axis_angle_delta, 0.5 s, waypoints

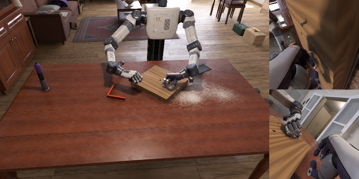R 684 -253 77, 29 55 -78, 37 69 62, 4, tips 18 33 106, 18 61 108, 7 44 74, -10 40 66, -21 39 60. L 716 -72 48, 61 -64 -47, 76 63 15, 4, tips 18 -33 107, 18 -61 108, 6 -44 74, -10 -40 66, -21 -39 60. Base. Camera 1732 -365 856, -78 6 -62, 7 100 0

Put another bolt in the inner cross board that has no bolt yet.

right position: 0.0 0.0 0.0; gripper: 0.4; thumb: 0.0 0.0 0.0; index: 0.0 0.0 0.0; middle: 0.0 0.0 0.0; ring: 0.0 0.0 -0.1; little: 0.0 0.0 0.0
left position: 1.2 -1.5 0.2; rotation: 0.40 -0.04 0.92 0.1; gripper: 0.5; thumb: 0.0 0.1 0.0; index: 0.0 -0.1 0.0; middle: 0.0 0.0 0.0; ring: 0.0 0.0 -0.1; little: 0.0 0.0 0.0
